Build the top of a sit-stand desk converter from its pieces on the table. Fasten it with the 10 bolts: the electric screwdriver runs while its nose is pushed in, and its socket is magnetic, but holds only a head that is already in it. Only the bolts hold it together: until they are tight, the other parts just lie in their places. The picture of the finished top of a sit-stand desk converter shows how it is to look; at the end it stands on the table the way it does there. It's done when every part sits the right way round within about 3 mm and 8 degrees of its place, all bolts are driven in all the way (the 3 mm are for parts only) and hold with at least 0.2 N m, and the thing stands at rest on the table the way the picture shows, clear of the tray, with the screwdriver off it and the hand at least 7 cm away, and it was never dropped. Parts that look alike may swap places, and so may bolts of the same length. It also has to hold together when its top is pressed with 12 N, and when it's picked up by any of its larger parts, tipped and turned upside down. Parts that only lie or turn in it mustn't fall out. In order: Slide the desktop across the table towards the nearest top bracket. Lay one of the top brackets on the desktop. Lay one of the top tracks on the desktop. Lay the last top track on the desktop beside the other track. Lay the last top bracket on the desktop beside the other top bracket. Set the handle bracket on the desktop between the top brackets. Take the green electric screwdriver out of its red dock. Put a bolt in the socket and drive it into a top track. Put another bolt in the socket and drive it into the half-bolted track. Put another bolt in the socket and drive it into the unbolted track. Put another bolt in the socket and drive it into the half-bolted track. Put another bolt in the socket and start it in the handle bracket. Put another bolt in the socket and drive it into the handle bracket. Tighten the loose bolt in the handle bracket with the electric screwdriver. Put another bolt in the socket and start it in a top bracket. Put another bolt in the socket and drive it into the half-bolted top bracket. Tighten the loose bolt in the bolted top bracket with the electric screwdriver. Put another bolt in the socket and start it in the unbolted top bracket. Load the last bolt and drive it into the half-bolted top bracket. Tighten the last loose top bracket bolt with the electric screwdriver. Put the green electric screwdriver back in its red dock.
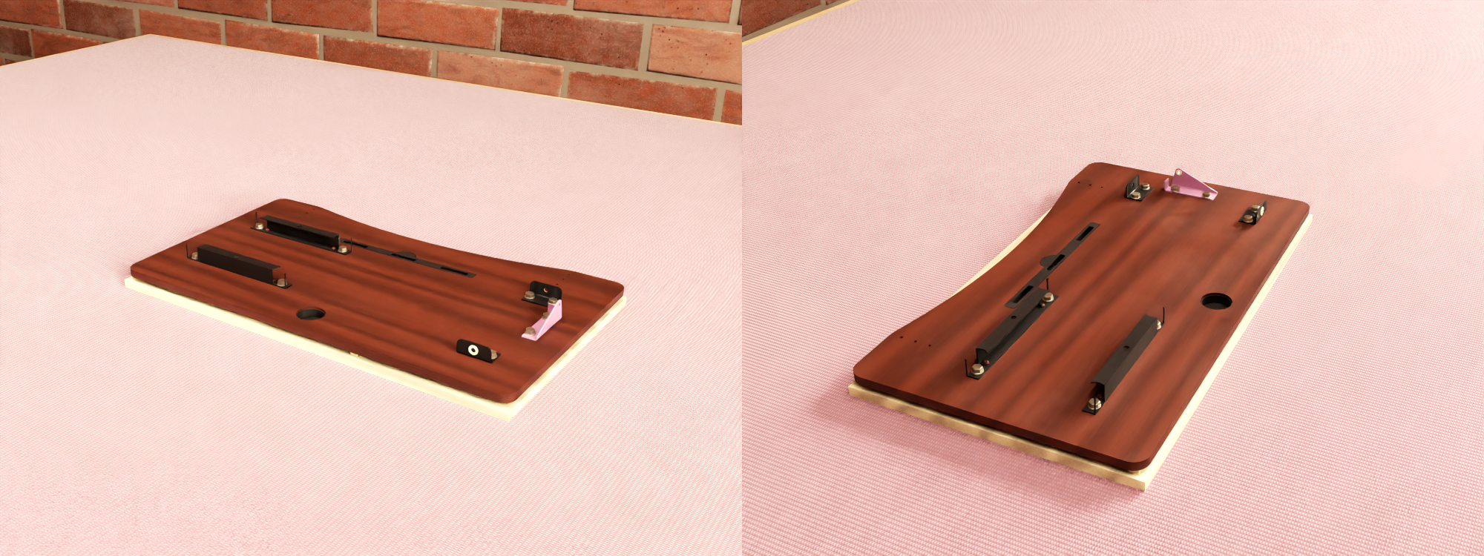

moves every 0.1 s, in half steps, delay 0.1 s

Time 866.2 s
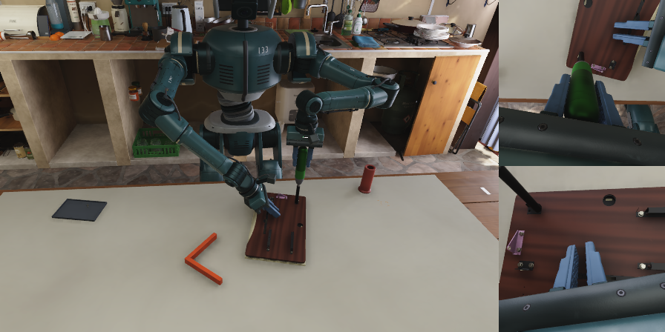C534 R528691464565576505509499400012e435602476 L545651480500600500401500512033e612601514

hold
hold
hold
hold
hold
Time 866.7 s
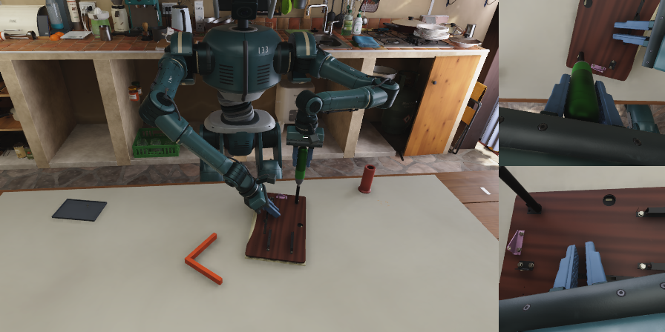C534 R528691464565576505509499400012e435602476 L545651480500600500401500512033e612601514

hold
hold
hold
hold
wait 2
